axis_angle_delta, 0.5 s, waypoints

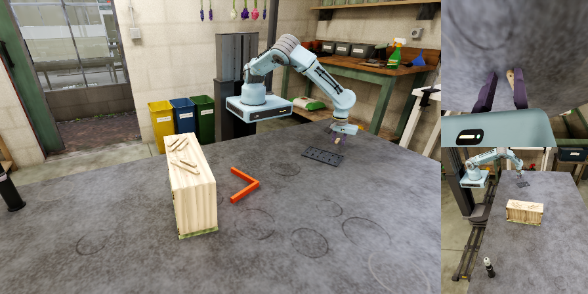R 589 129 15, -2 4 -100, -86 -50 0, 30. Base. Camera 1273 -738 521, -81 34 -48, 40 92 -2

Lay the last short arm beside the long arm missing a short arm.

position: -0.5 1.3 3.0; rotation: -0.04 -0.01 -1.00 19.2; gripper: 6.8
base: 0.0 0.0 0.0
